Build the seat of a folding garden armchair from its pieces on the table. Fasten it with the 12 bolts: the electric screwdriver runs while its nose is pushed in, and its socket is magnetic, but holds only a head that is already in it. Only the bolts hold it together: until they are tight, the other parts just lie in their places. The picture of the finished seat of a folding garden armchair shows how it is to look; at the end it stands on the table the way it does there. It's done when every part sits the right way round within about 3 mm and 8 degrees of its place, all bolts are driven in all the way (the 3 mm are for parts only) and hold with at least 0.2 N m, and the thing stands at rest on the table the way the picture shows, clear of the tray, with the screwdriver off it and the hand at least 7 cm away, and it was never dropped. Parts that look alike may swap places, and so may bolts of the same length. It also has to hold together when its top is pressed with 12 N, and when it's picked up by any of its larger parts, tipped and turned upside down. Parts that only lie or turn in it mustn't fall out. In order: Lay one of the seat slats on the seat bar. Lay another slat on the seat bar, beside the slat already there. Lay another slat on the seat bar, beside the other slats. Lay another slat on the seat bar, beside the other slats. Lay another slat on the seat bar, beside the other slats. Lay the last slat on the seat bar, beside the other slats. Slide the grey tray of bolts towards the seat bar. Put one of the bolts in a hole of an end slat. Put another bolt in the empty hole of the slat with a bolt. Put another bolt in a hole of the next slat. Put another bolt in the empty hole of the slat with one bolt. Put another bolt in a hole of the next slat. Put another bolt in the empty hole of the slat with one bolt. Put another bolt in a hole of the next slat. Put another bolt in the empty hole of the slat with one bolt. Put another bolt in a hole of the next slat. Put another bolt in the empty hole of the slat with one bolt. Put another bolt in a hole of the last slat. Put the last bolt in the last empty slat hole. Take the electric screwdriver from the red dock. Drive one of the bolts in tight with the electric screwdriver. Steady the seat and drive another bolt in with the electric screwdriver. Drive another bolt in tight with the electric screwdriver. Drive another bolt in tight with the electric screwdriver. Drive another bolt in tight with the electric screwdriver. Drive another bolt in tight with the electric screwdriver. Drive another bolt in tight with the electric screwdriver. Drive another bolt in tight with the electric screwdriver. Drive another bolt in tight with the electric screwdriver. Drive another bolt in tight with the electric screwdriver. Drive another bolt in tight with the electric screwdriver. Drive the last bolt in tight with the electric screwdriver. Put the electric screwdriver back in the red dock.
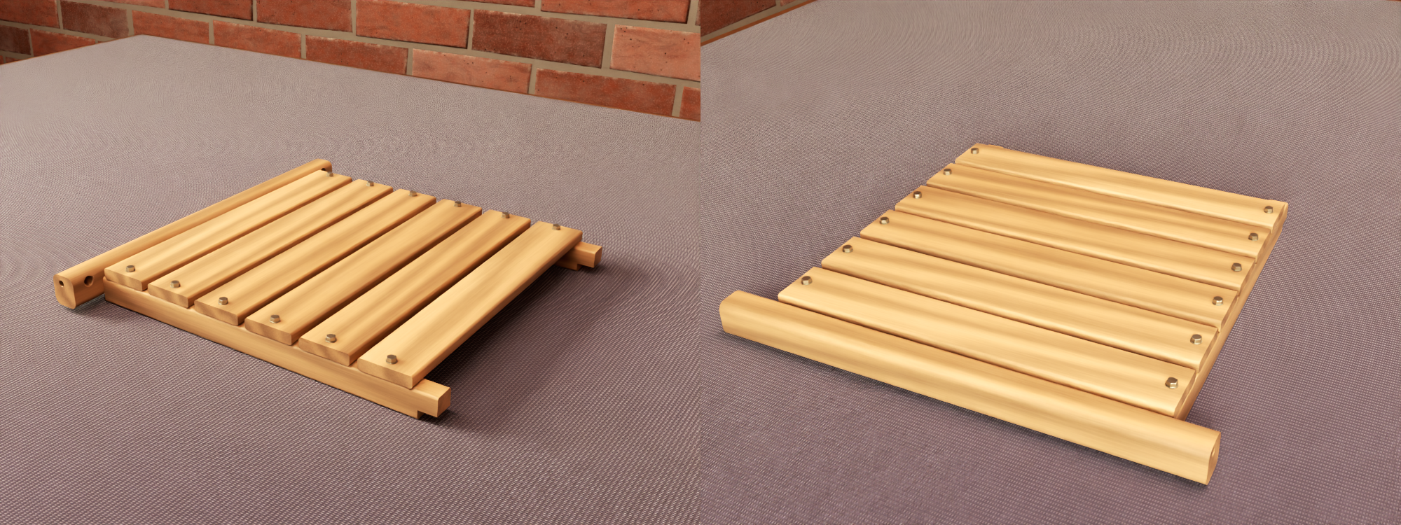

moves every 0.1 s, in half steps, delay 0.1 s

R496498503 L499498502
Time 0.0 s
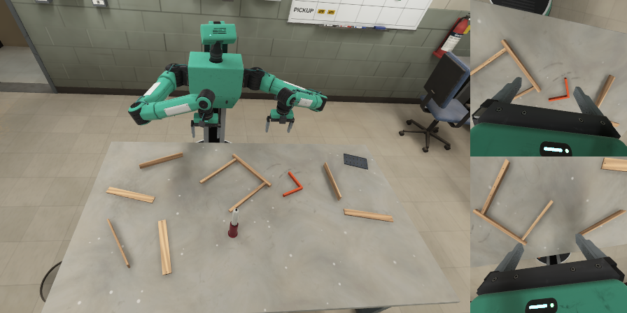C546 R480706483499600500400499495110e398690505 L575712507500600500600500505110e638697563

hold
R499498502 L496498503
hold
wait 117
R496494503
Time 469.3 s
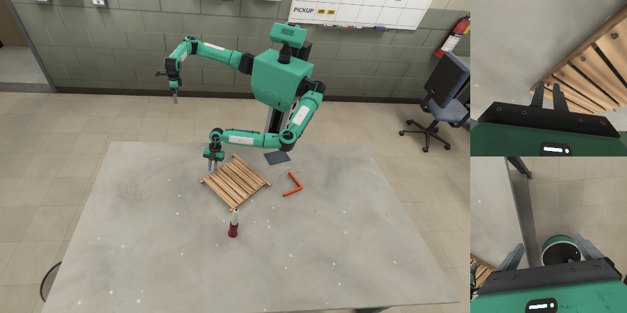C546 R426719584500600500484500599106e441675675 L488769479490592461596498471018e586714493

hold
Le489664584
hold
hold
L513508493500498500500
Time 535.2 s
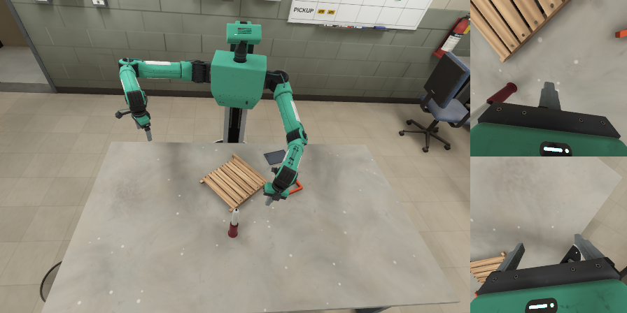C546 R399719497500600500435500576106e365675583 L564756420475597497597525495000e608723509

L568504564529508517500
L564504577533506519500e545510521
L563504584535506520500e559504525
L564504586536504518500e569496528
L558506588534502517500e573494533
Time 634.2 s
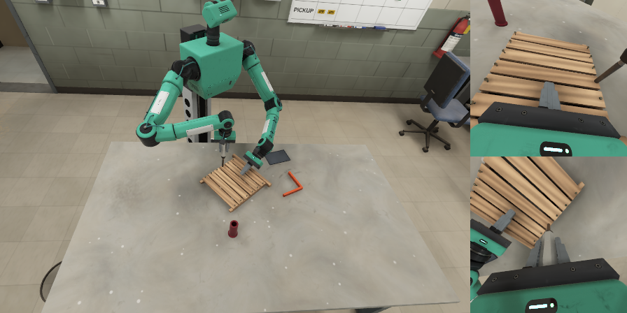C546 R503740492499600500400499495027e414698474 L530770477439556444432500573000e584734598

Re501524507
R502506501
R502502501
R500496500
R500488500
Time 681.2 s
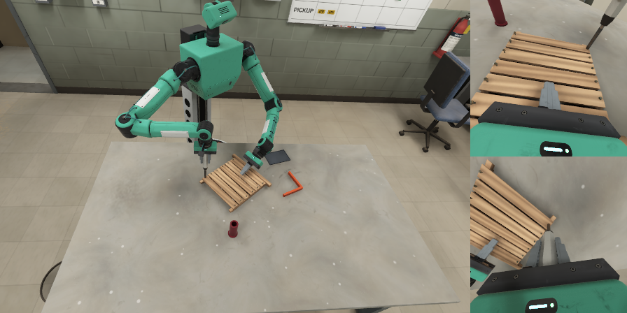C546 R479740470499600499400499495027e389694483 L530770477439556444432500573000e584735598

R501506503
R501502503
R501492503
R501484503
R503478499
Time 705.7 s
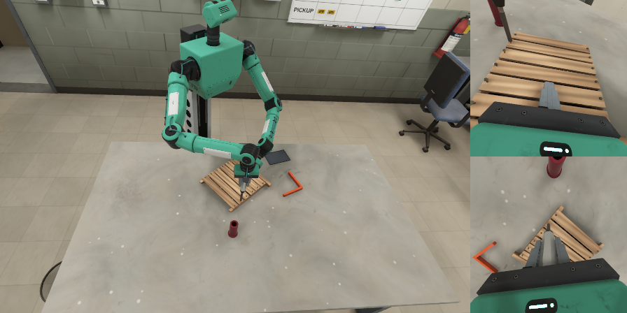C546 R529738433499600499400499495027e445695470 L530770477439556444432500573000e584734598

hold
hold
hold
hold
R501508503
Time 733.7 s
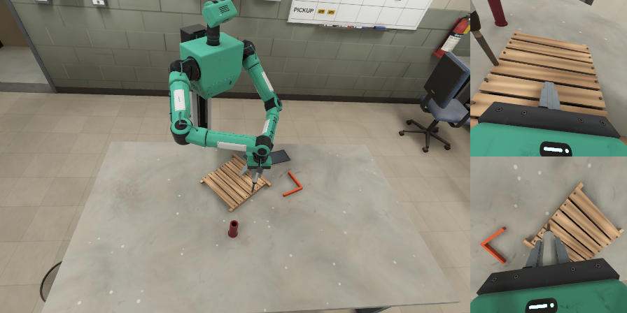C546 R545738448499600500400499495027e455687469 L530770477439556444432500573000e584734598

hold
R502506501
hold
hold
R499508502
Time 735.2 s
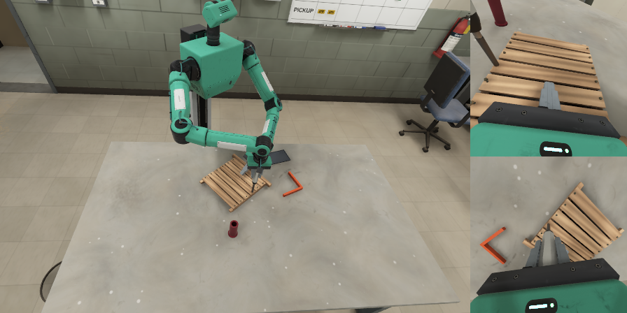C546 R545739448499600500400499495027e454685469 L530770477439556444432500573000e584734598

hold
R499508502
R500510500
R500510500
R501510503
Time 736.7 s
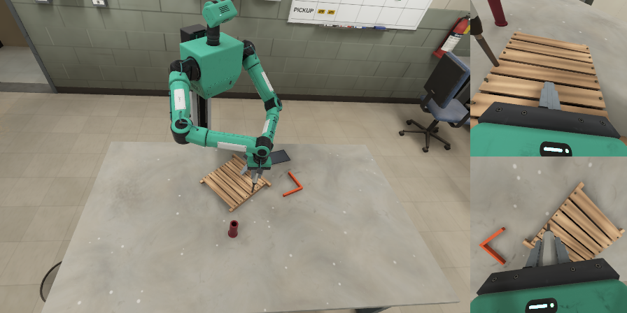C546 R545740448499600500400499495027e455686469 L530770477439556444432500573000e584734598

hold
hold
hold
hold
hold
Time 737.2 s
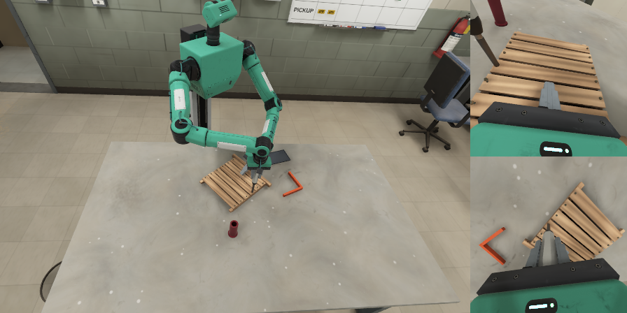C546 R545740448499600500400499495027e455686469 L530770477439556444432500573000e584734598

hold
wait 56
R502508501
R502504501
R502496501
R501488503
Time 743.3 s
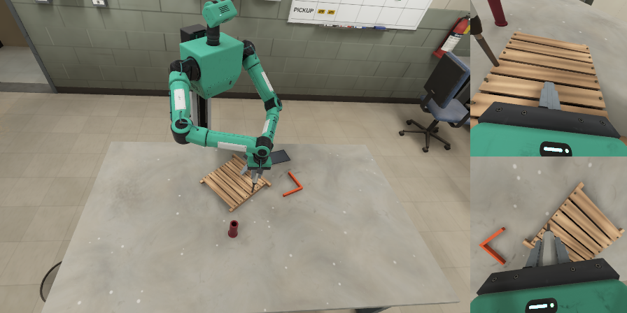C546 R545739448499600500400499495027e455685469 L530770477439556444432500573000e584734598

R503480504
R507472508
R518472518
R525480526
R527486527
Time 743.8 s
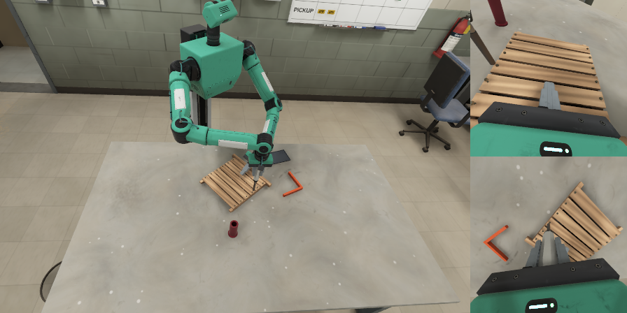C546 R547734450500600499400500495027e457683469 L530770477439556444432500573000e584734599

R520494522501500498500
R512498513
hold
hold
hold
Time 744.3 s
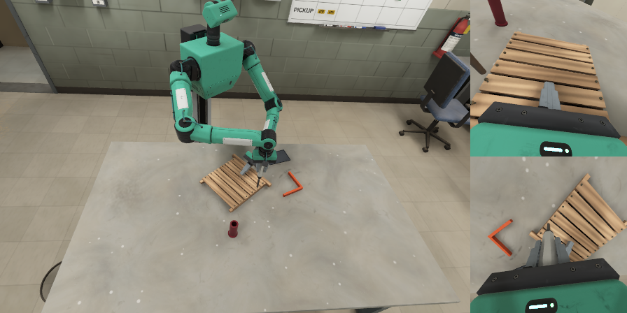C546 R551734454500600500400500495027e459683470 L530770477439556444432500573000e584734599

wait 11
R502498505499500502500
R504502509
R506506510
R504508509
R504504506
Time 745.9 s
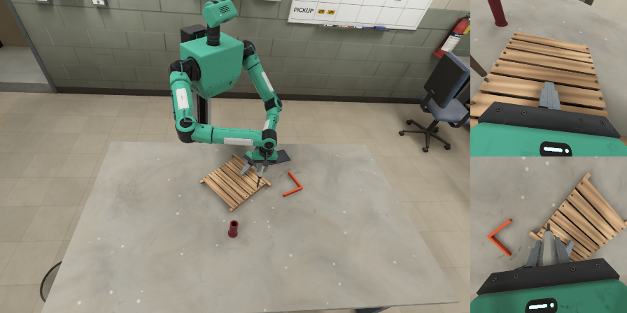C546 R552735455500600500400500495027e460684470 L530770477439556444432500573000e584734599

R500500504
R499498502499500502500
hold
hold
hold
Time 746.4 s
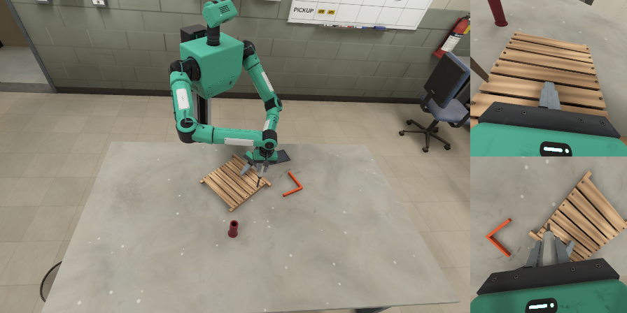C546 R552736456499600499400499495027e461684470 L530770477439556444432500573000e584734599

R504500502
R505504503
R504506502
R502504501
R499504502
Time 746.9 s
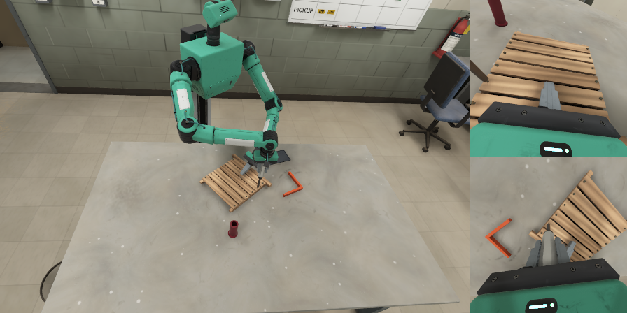C546 R553737456499600499400499495027e461685470 L530770477439556444432500573000e584734599

R499506502
hold
R500506500
hold
R501506503
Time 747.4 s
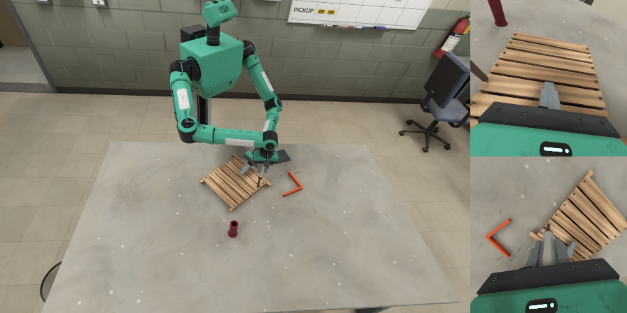C546 R553737456499600499400499495027e462685470 L530770477439556444432500573000e584734599

R501506503
hold
hold
R501506503
hold
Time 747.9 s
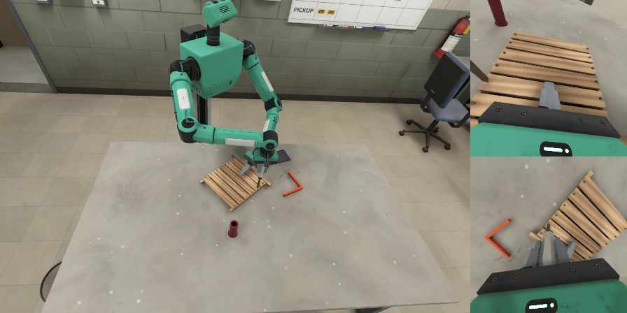C546 R553737456498600499400498495026e462685470 L530770477439556444432500573000e584734598

hold
R500506500
hold
hold
R500506500
hold
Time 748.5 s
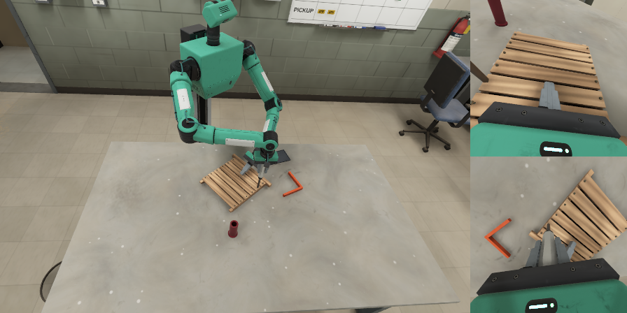C546 R553738456498600499400498495027e462685470 L530770477439556444432500573000e584734599

hold
R499508502
hold
hold
R500506500
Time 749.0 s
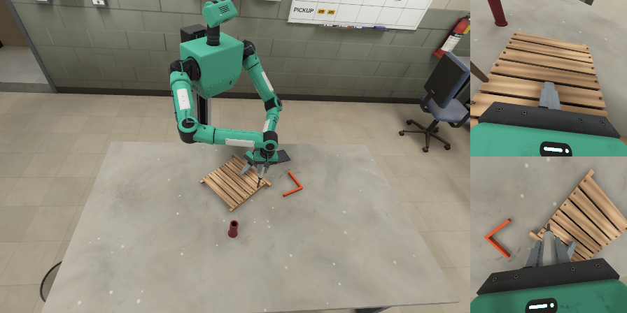C546 R553738456499600499400498495027e462685470 L530770477439556444432500573000e584734598

hold
hold
hold
hold
R499508502
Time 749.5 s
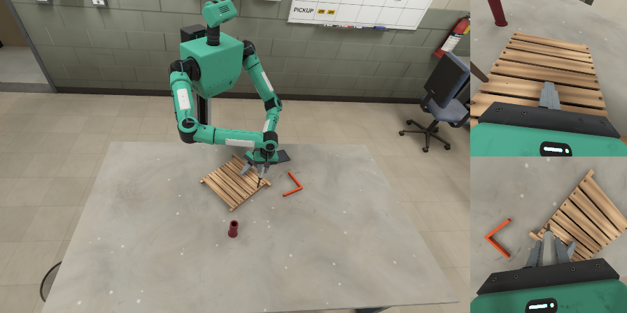C546 R553738456498600499400498495027e462685470 L530770477439556444432500573000e584734598

hold
hold
R500506500
hold
hold
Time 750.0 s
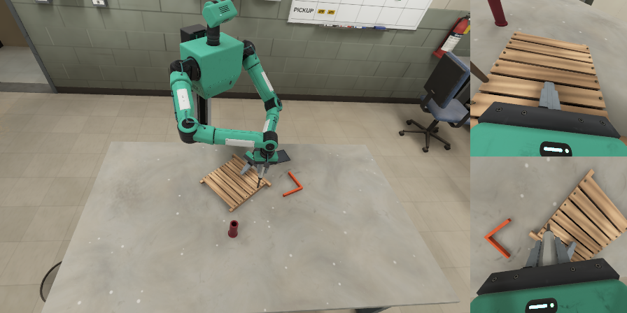C546 R553738456498600499400498495027e462685470 L530770477439556444432500573000e584734598

R499508502
hold
hold
R500506500
hold
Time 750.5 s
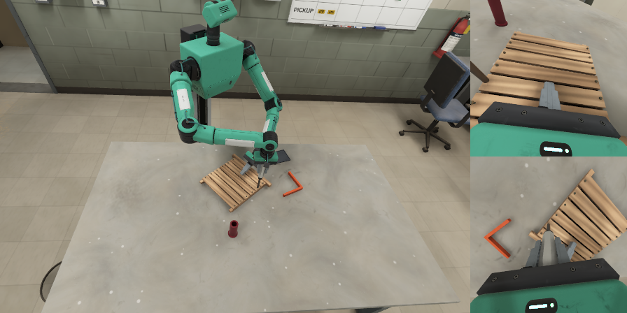C546 R553738456499600499400499495027e462685470 L530770477439556444432500573000e584734598

hold
Re501492498
hold
hold
hold
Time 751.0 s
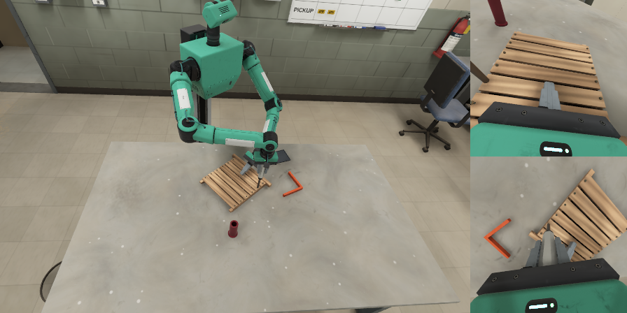C546 R553738456499600499400498495027e462684470 L530770477439556444432500573000e584734598

R499508502
hold
hold
hold
hold
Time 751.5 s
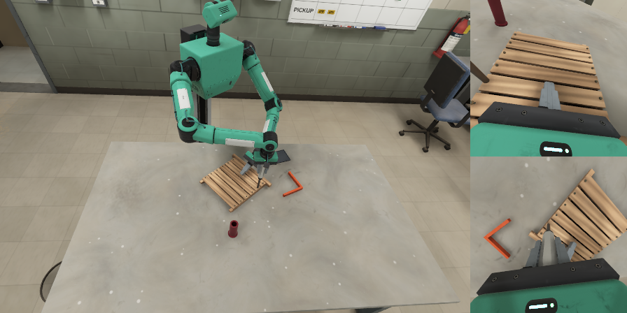C546 R553739456499600499400499495027e462684470 L530770477439556444432500573000e584734598

R500508500
hold
hold
hold
hold
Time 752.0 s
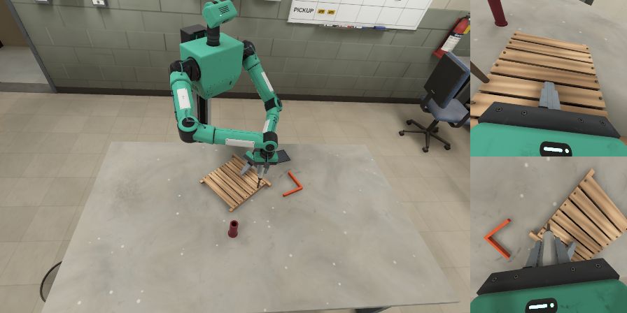C546 R553739456498600499400498495027e462684470 L530770477439556444432500573000e584734598

hold
hold
hold
R499508502
R499510502
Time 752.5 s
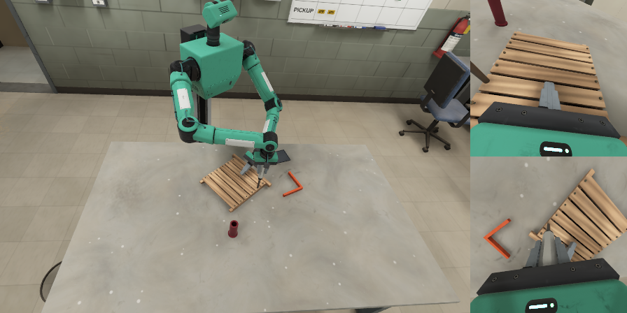C546 R553739456499600499400498495027e462684470 L530770477439556444432500573000e584734598

hold
R500510500
hold
R499510502
R499510502
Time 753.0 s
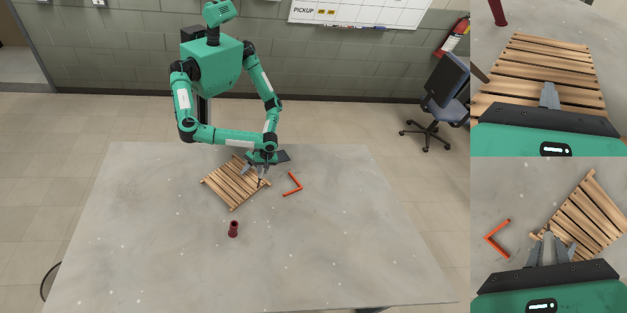C546 R553739456499600499400498495027e462684470 L530770477439556444432500573000e584734598

hold
R500512500
hold
hold
hold
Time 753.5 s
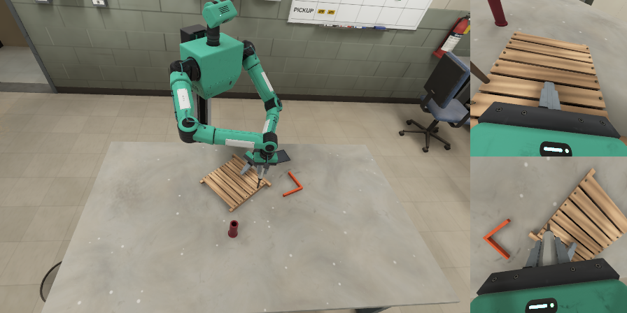C546 R553740456498600499400498495027e462684470 L530770477439556444432500573000e584734598

hold
hold
R499512502
hold
hold
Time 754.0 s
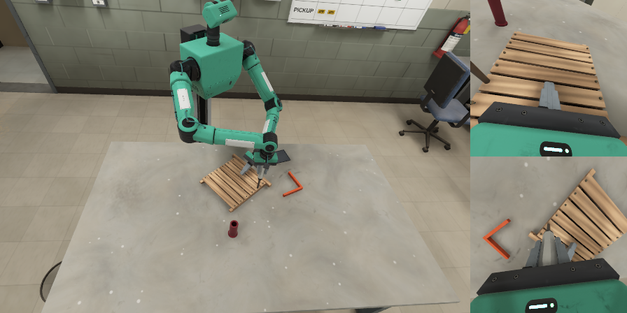C546 R553740456499600499400498495027e462684470 L530770477439556444432500573000e584734598

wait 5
R500510500
hold
R499512502
hold
hold
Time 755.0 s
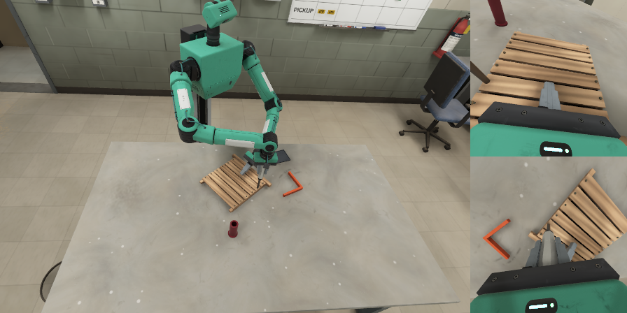C546 R553740456499600499400499495027e462684470 L530770477439556444432500573000e584734598

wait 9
R500510500
R500506500
R500498500
R502490501
R501484503
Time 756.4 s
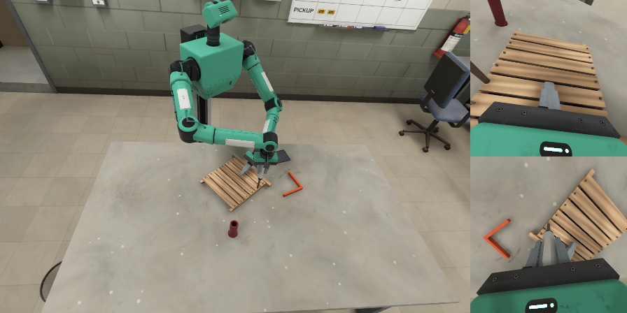C546 R553739456498600500400498495027e462684470 L530770477439556444432500573000e584734598

R503474504
R510468512499500497500
R520476522501500498500 L501514507
R525486526
R522494523 L502516505
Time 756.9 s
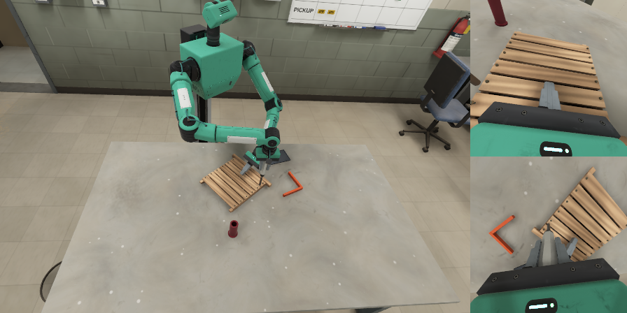C546 R557734459499600500400499495027e465682470 L530770477439556444432500573000e584734599

R512498515
R505498507
hold
hold
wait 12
R502498505
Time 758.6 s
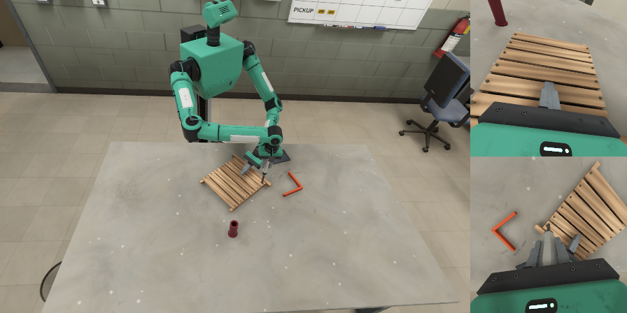C546 R558734461499600500400499495027e466682471 L530770477439556444432500573000e584734599

R506500510
R510502512
R510504512
R506504510
R502504505
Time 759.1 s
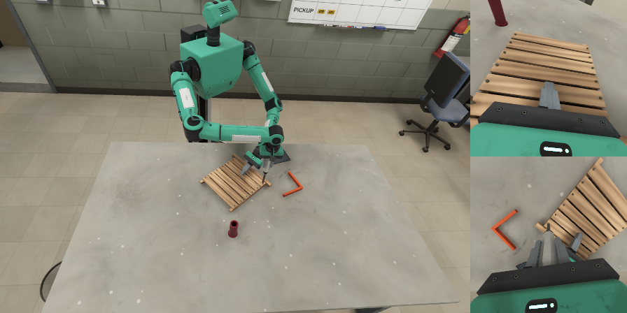C546 R560735463499600500400499495027e468683472 L530770477439556444432500573000e584734599

hold
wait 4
R502498501
R503502499
R503504499
R500506500
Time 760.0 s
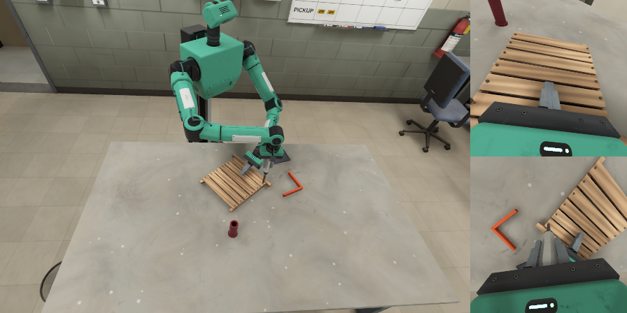C546 R561736463499600500400499495027e468683472 L530770477439556444432500573000e584734599

R499504502
R499506502
R499504502
hold
R499506502
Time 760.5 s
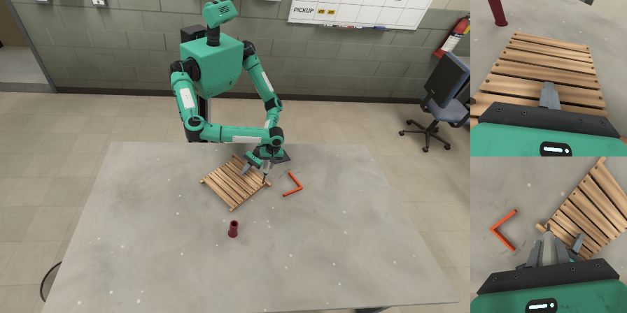C546 R560737463499600499400499495027e468684472 L530770477439556444432500573000e584734599

hold
hold
R501506503
hold
R499506502
R499506502501500498500
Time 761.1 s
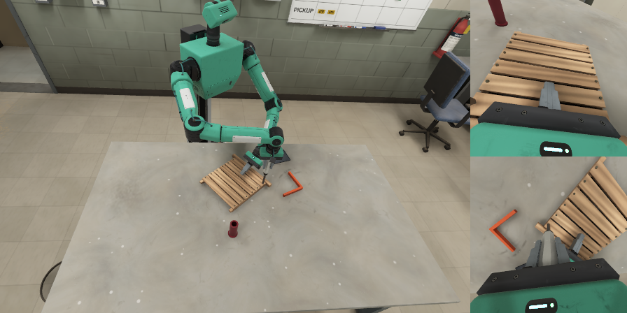C546 R561738463499600499400499495027e469684472 L530770477439556444432500573000e584734599

hold
R499508502
hold
hold
hold
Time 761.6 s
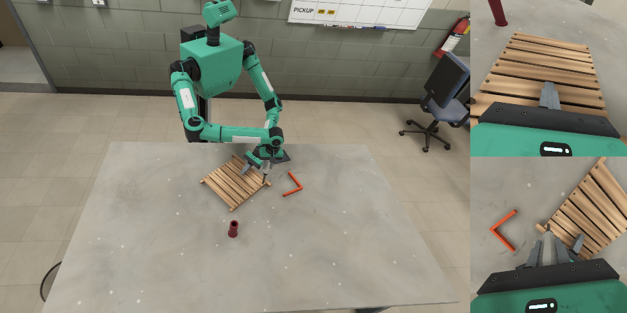C546 R560738463499600499400499495027e468684472 L530770477439556444432500573000e584734599

hold
hold
R502506501
hold
hold
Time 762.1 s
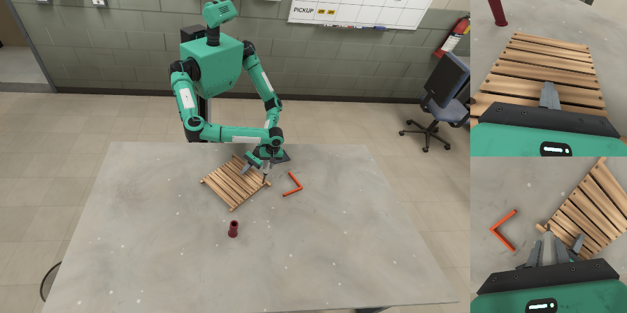C546 R561738463499600500400499495027e469684472 L530770477439556444432500573000e584734599

R499508502
hold
hold
hold
hold
